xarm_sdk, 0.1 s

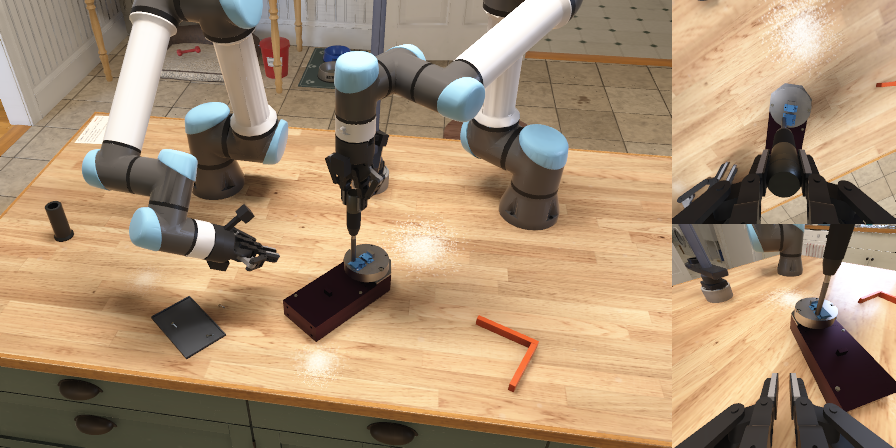R 439 -175 112, -47 68 -56, 81 58 1, 12. L 398 8 255, 1 0 -100, 50 86 0, 30. Camera 1408 142 1025, -76 -13 -64, -16 99 -1
right.set_servo_cartesian([438.7, -175.2, 111.8, 178.8, -55.8, 126.4])
right.set_gripper_position(121)
left.set_servo_cartesian([397.6, 8.2, 255.4, 179.9, 0.3, 149.7])
left.set_gripper_position(300)

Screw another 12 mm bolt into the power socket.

right.set_servo_cartesian([448.8, -187.6, 102.0, 161.1, -45.1, 154.8])
right.set_gripper_position(149)
left.set_servo_cartesian([396.4, -3.0, 274.4, 180.3, 0.6, 145.2])
left.set_gripper_position(0)
